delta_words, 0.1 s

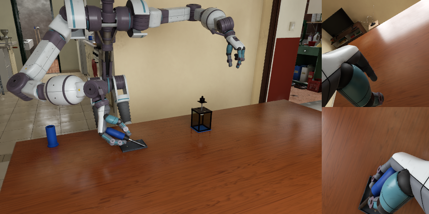R -159 472 950, 84 54 -8, -52 77 -37, 17, tips 21 38 153, 33 75 154, 9 74 155. L 434 227 1421, 0 100 0, -55 0 84, 19, tips 21 -31 153, 23 -85 155, 8 -54 93. Base. Camera 522, 0 33 94, 100 0 0

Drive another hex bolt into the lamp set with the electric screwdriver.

R right 1 down 1 tipnear 10 ccw 4 close 15t503521493i497485494m499494498 L right 0 close 1t500500500i500500500m500500499 B500500500
